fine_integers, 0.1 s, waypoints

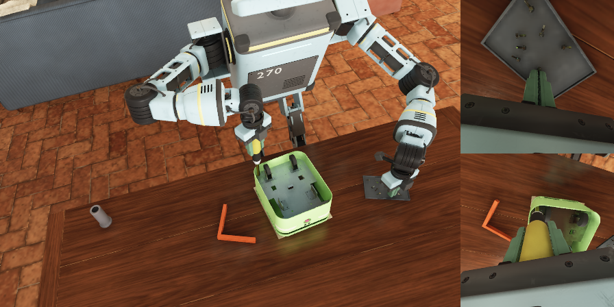R 382 -187 1002, 0 0 -100, -46 89 0, 36. L 552 247 776, 0 0 -100, -22 98 0, 2. Base. Camera 1095 -323 1862, -64 5 -77, 23 97 -13
38226,-18659,100155,7410,-30522,59,3566,55171,24695,77551,3465,-31189,24,168,0,0,0

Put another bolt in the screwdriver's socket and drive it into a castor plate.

38268,-18685,100254,7318,-30544,59,2565,55168,24684,77497,3590,-31169,20,0,0,23,0
